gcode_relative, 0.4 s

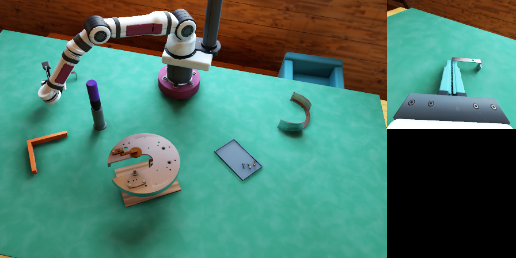R 100 -473 14, -80 -34 -50, -39 92 0, 1. Camera 1067 175 1042, -63 -6 -77, -18 98 7

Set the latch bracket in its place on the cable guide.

G91 G1 X0.1 Y0.4 Z8.0 A0.0 B0.0 C0.0 S0.0
